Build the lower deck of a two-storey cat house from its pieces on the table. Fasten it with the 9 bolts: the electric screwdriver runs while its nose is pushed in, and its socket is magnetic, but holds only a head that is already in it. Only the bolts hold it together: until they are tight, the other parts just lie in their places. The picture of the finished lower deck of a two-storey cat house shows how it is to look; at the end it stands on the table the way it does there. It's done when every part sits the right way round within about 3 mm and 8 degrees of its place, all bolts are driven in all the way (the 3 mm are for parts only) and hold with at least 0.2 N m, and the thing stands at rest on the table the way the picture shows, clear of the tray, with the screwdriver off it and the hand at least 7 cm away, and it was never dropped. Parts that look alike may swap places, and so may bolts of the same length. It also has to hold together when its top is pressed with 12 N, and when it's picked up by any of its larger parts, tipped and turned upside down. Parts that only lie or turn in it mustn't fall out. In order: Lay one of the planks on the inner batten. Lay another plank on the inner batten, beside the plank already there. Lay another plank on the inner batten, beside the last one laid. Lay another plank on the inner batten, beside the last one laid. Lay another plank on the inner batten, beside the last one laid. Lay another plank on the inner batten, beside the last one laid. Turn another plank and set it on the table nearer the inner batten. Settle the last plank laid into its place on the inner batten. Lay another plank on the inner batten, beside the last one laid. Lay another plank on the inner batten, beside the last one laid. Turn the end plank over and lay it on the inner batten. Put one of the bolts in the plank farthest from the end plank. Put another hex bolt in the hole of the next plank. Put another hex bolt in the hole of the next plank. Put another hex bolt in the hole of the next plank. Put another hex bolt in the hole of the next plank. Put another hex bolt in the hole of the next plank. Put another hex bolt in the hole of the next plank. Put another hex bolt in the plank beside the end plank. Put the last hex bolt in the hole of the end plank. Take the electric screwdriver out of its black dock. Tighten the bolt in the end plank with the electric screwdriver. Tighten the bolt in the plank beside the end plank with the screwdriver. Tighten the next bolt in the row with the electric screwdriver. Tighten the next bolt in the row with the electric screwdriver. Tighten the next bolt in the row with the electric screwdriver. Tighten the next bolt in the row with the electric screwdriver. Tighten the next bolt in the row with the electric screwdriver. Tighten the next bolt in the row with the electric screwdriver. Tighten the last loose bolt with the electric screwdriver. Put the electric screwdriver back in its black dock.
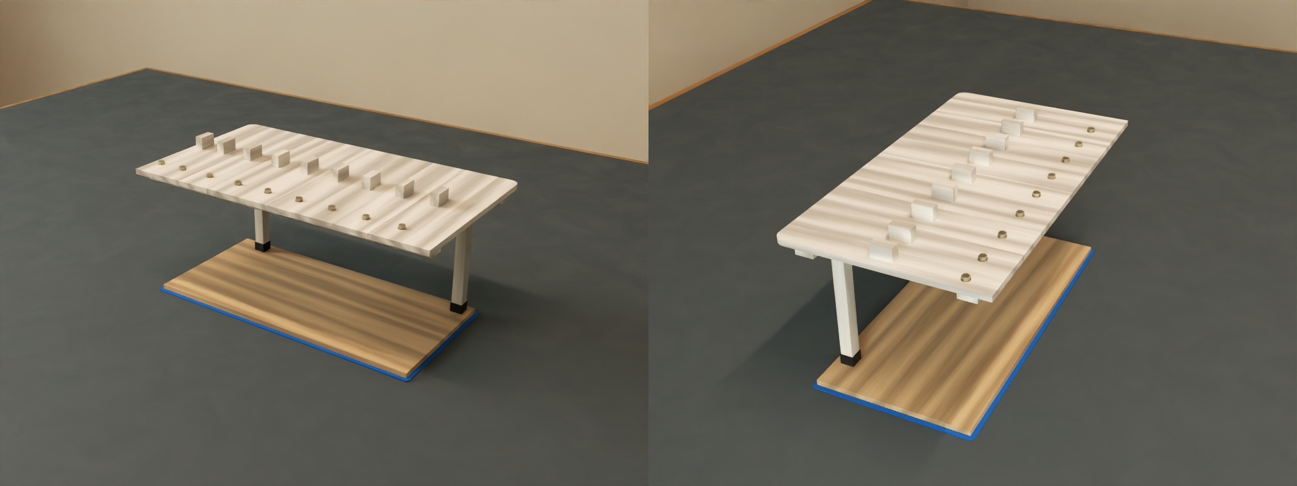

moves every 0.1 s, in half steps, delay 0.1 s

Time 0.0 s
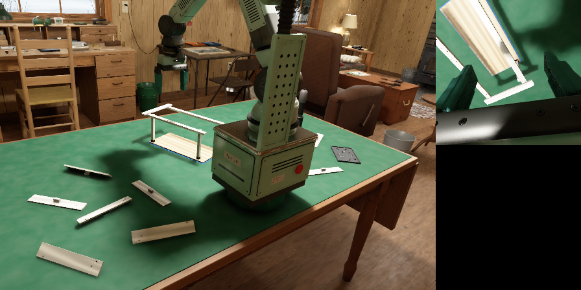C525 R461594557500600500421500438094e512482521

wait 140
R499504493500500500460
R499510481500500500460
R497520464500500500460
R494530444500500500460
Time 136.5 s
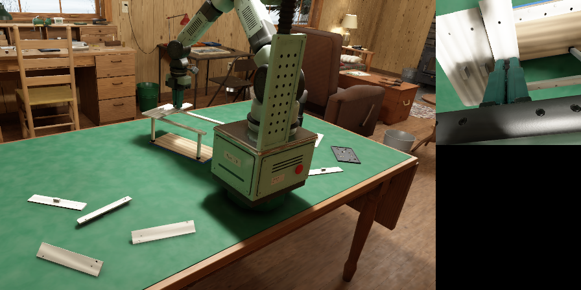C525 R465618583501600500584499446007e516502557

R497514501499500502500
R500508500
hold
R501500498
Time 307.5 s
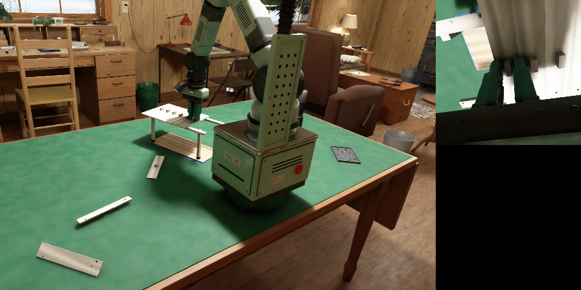C525 R483625568499600500416500554019e508493541

R489458483500498500500
R478452465500494500500
R462462445500486500500
R450482429500476500500
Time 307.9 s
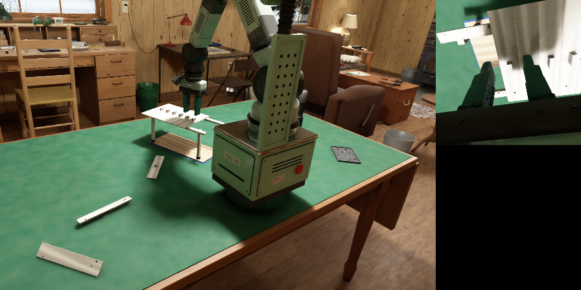C525 R479615563499600500414499552042e511488535

R440506422500470500500
R437526424501470498500
R435542423500470500500
R440550426500468500500
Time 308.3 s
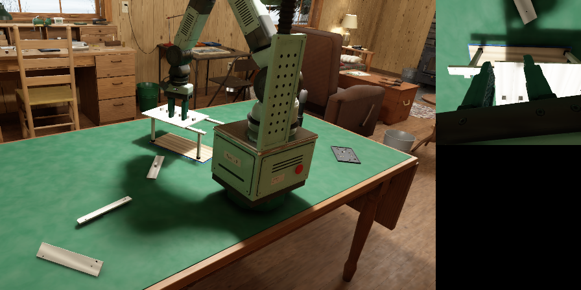C525 R468617549500600500406500535042e505488527

R448560433500468500500
R453568440500470500500
R459574450500476500500
R468574459500482500500
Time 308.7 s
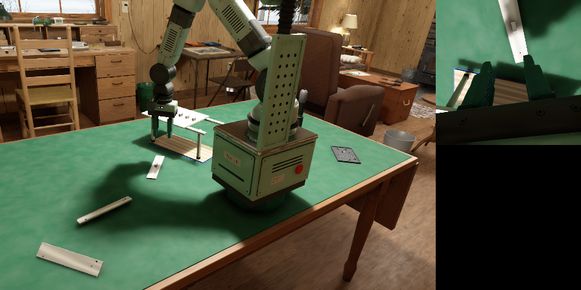C525 R456631532500600501401500510042e490497523

R479568472
R490556485499498502500
R497540494
R498522499
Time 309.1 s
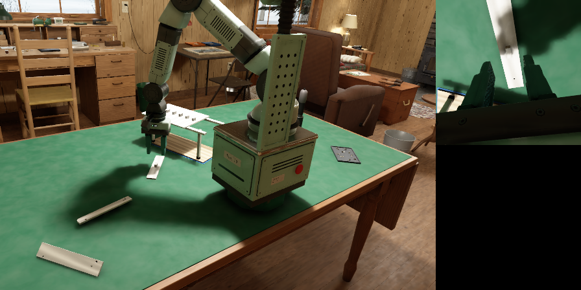C525 R452644527500600500400500504042e478508521

R498510499
hold
hold
hold
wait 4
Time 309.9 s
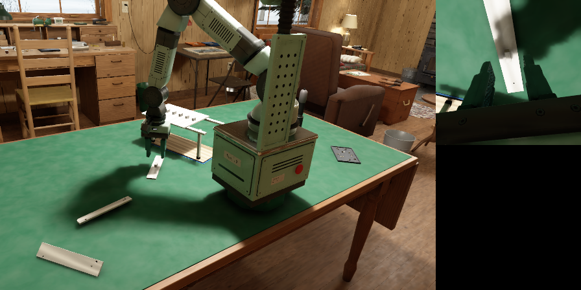C525 R452647527500600500400500504042e476511521

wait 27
R500500500500500500480
R500508500
R502520501
R503532499
R501540498
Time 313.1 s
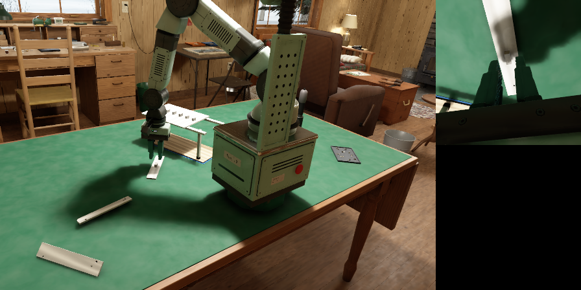C525 R452649527500600500400500504022e475512521

R498536499
R500522500
R500512500
hold
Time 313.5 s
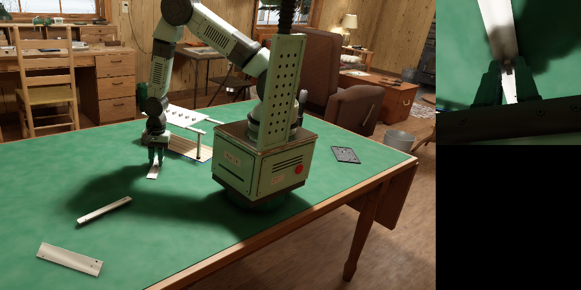C525 R452656527500600500400500504022e472518522

hold
R500500500500498500478
hold
R500500500500500500500
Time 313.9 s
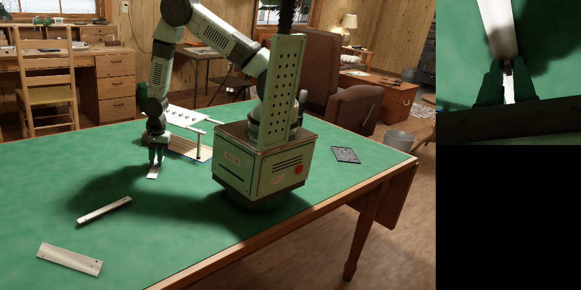C525 R452657527500600500400500504018e471519522

hold
hold
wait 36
R500492500
R503478499
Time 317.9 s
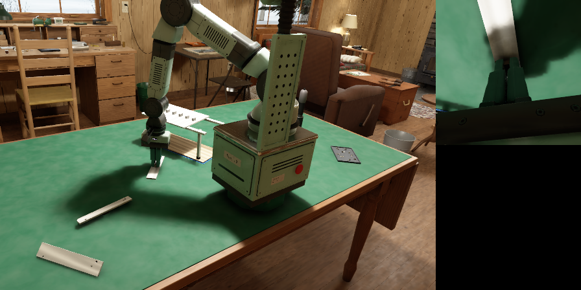C525 R452656527500600500400500504007e471519522

R504460497
R502440496
R504424493e545436493
R508408490500502500500
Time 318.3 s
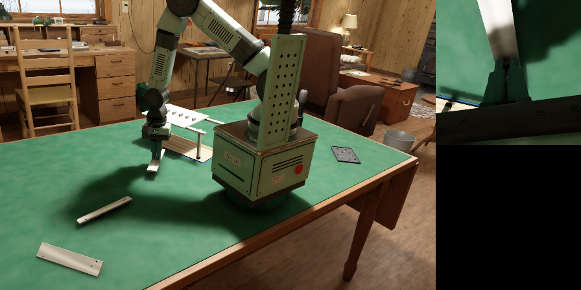C525 R452649526500600500400500504007e475512521

R515402490500508500500
R520400493500516500500
R528406506499522497500
R540416527499524497500
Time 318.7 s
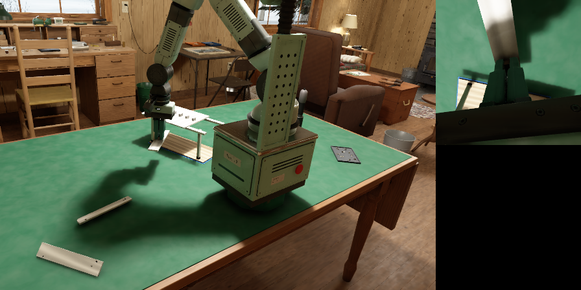C525 R455628525499600501400499510007e490495517

R556430544500524500500
R567450560500524500500
R573464570500526500500
R573476574500526500500
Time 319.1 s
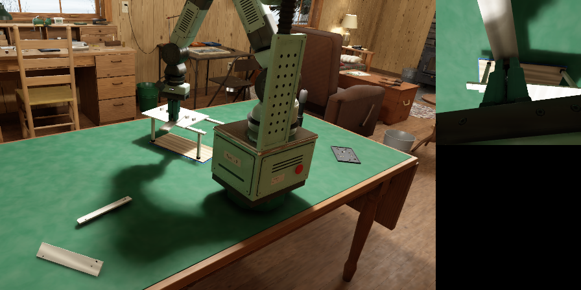C525 R468611535499600500405499530007e506484517

R569490579501524498500
R564506583501524498500
R559520580500522500500
R552530572500518500500
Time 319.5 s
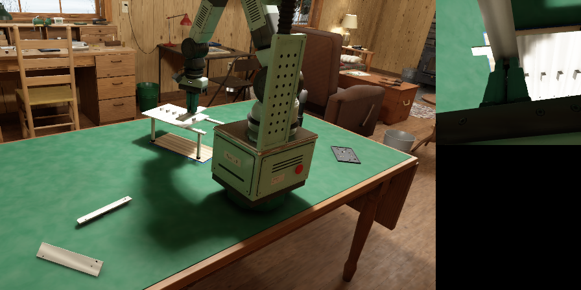C525 R483611552500600500412500547007e515482523

R542538557500514500500
R526544535
R511538517
R503528506
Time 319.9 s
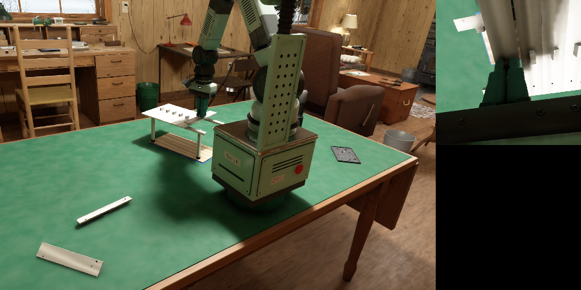C525 R490618562499600500416500554007e514486534

R501518503
R500512500
R500506500500502500500
hold
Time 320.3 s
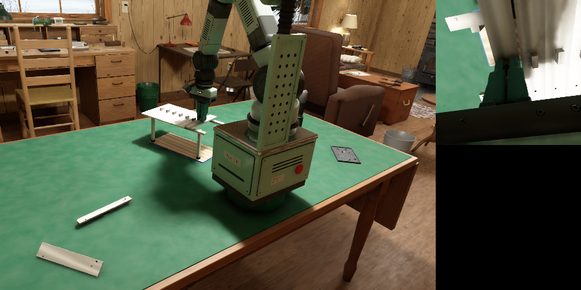C525 R491623563500600500416500554007e512489537

R500500500
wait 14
R497502501
R496504503
R496504503
R497504501
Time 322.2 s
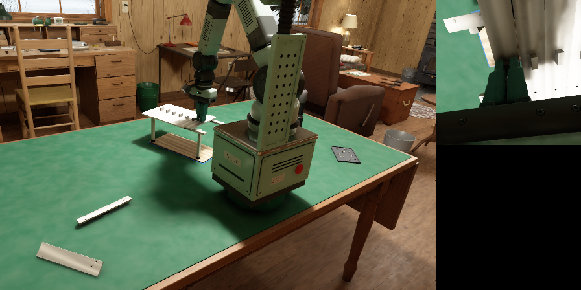C525 R490623563500600500416500554007e511490538

R497504501
R498502499
R498502499
R500504500
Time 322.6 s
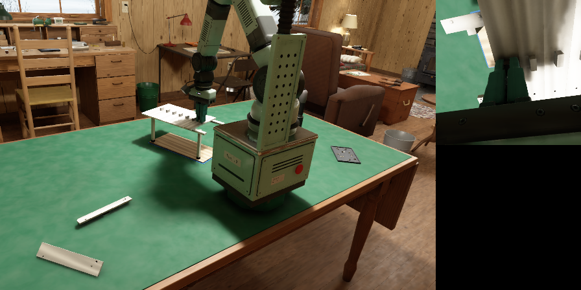C525 R490624564500600500416500554007e510490538

R500504500
R500506500
hold
hold
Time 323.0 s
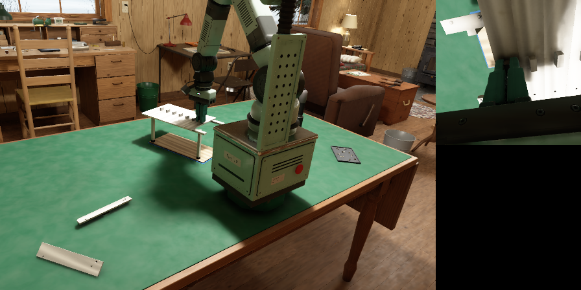C525 R490624563500600500416499554007e510490538

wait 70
R500502500
R500498500
hold
R501500498
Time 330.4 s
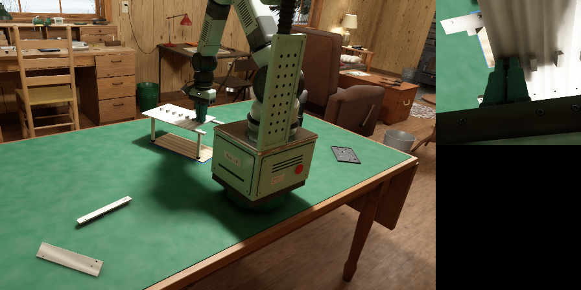C525 R490624564500600500416500554007e510490538

R502502501
R501502503
R499502502
R497502501
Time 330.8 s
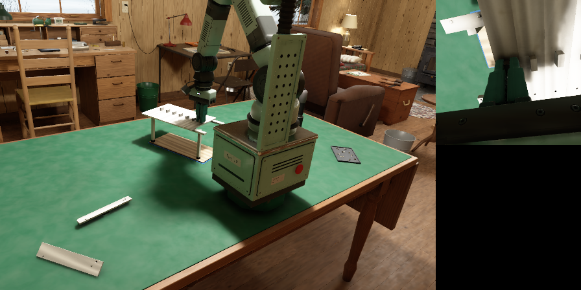C525 R490624564500600500416500554007e510490538

R498502499
R501502498
R500502500
R501502503
R499500502
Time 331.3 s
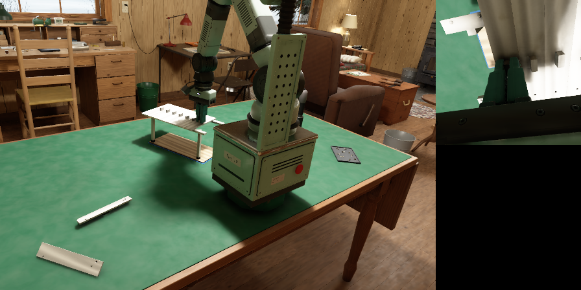C525 R490624564500600500416500554007e510491539

R497502501
hold
R500504500
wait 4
Re484502491
hold
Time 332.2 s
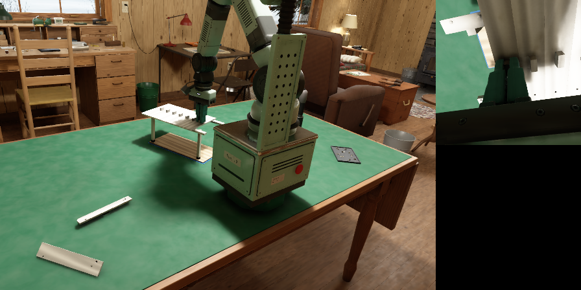C525 R490624564500600500416500554007e510491539

hold
hold
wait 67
R500504500501500498514
R500504500501500498512
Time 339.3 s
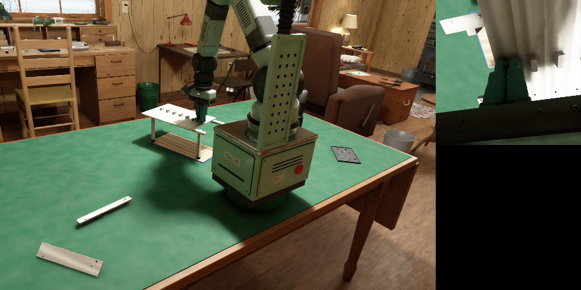C525 R490624564499600500416500554007e509491537

hold
R500500500
R500496500
R501484498
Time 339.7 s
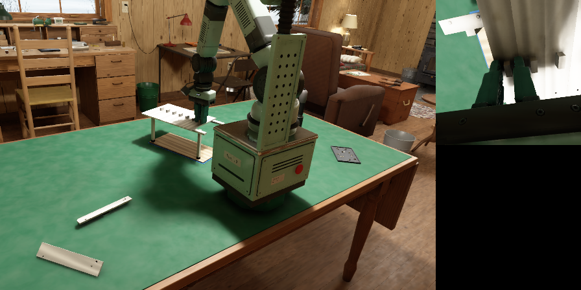C525 R490625564500600500416500554019e508491537

R498470495500500500523
R487458477500498500500
R477450455500496500500
R467458432500488500500
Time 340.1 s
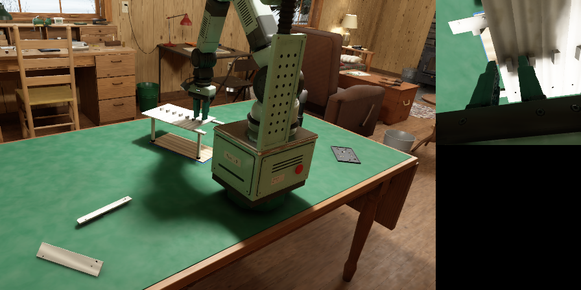C525 R489619561500600501416500554036e510487532

R461472413500480500500
R459486400500472500500
R457496399500466500500
R459506400498462499500
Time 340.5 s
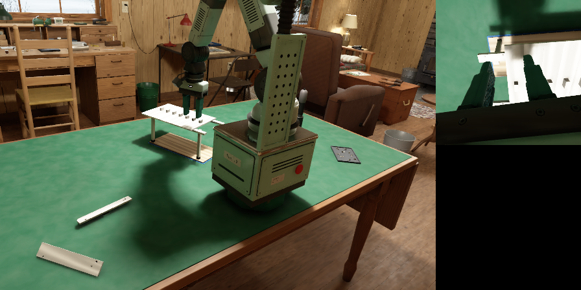C525 R481612544500600501409500542042e511482518

R462512399498462499500
R460516398499462502500
R457518399499462502500
R461518401500464500500
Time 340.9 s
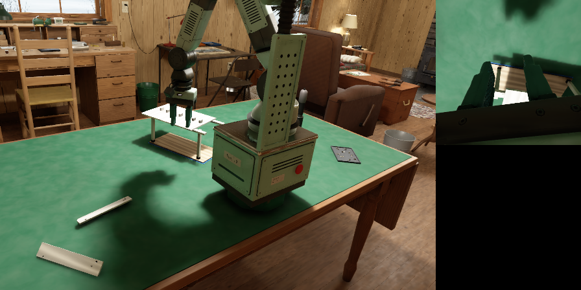C525 R472614522500600501401500514042e506483509

R462518399500464500500
R461518396498462499500
R459518395498462499500
R461516396499462502500e469522458
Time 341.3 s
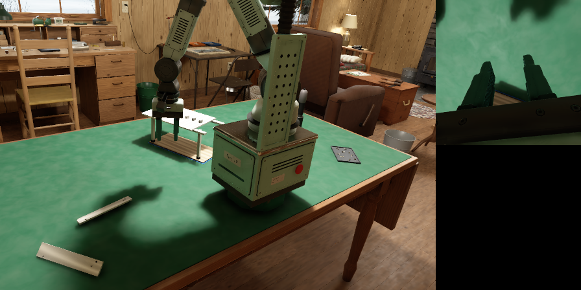C525 R464618500500600501401500486042e499486498

R460518394499462502500
R462516399500462500500
R460514398500462500500
R458512397497462501500
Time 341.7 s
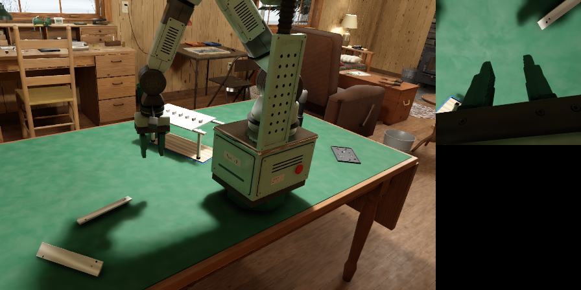C525 R456622477500600501409500459042e492491488

R460510398497464501500
R462510395500462500500
R464510396500462500500
R463512397500462500500
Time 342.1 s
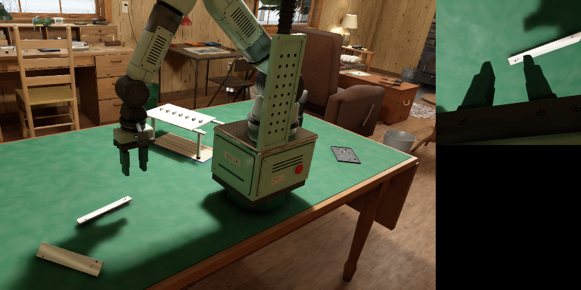C525 R447624455500600500424500435042e487498477

R461516396499462502500
R460520398499462502500
R461522396500462500500
R461528401500464500500
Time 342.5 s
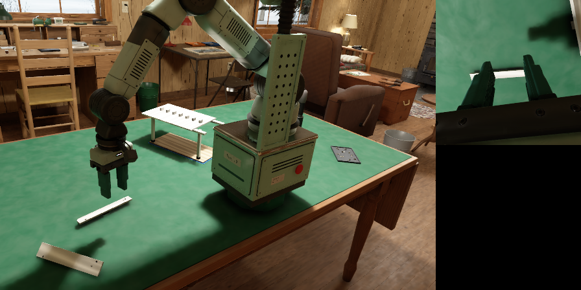C525 R440627435500600500442500418042e481508467

R462536404497468501500
R465544414497476501500
R470548426499484502500
R478552445
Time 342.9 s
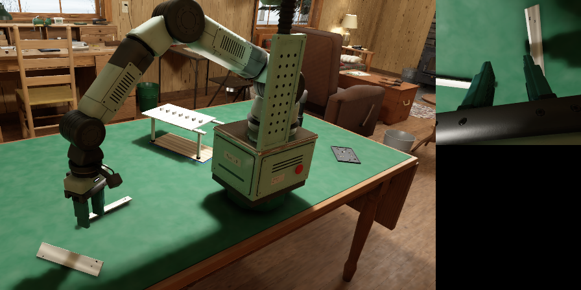C525 R431635412500600500466500406042e475524457

R488548468
R493536487500500500500
R498522495
R498510499
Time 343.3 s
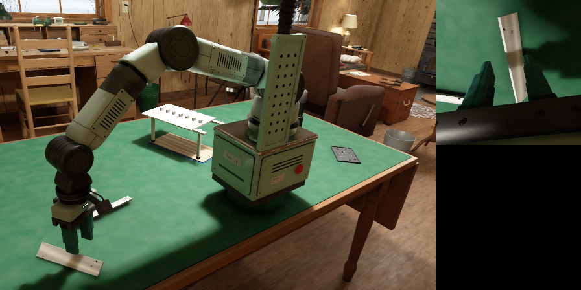C525 R428645404500600500470500405042e473537450

hold
hold
hold
R500500500
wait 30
R500500500500500500495
R500508500
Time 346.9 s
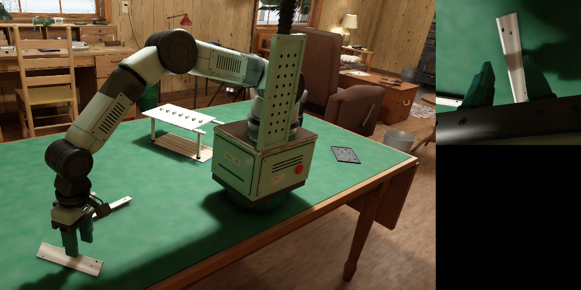C525 R428646404500600500470500405042e473538450

R500522500500500500495
R500534500500500500495
R500540500
R498534499
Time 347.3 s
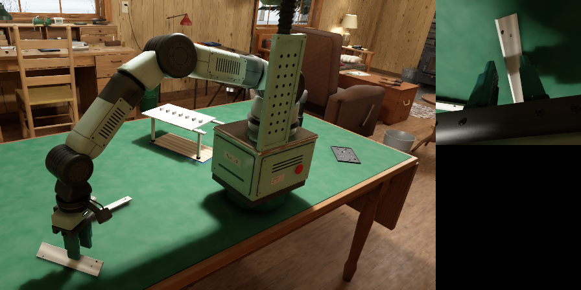C525 R428651404500600500470500405032e472541449

R498522499
R498510499
hold
R499502502
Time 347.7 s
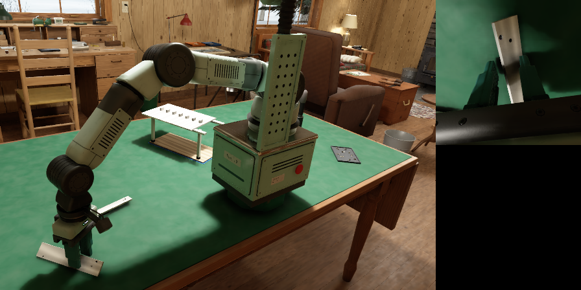C525 R427656404500600500470500405032e472546448

R499500502499500502495
R500500500
R500500500500500500495
R500500500500500500495
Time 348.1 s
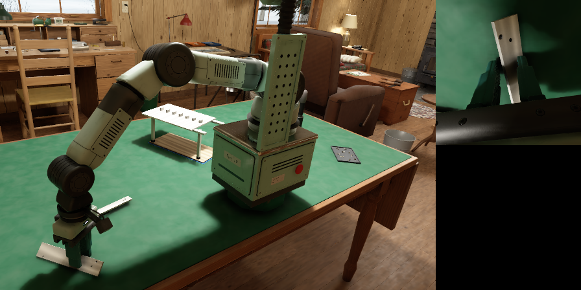C525 R427656404499600500470500405027e472545449

hold
R500500500500500500495
hold
R502502501500500500495
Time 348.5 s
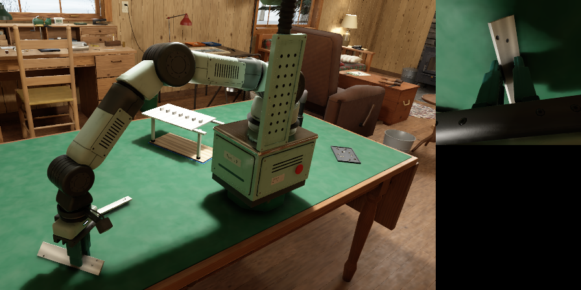C525 R427656404499600500470499405018e472545449

hold
R501506503501500498495
hold
R503506504503500499495
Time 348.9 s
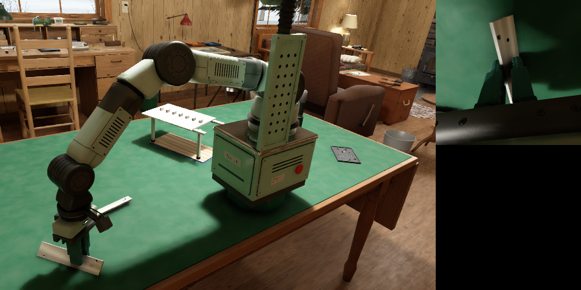C525 R427655403499600499470499405014e472545449

hold
R503506504
R503504504
R503502504
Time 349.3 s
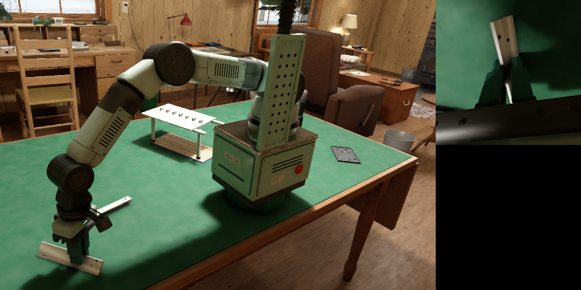C525 R427655403499600499470499405014e472545449

R503500504501500498505
R503500504501500498505
R501498503503500499505
R501498503502500501505
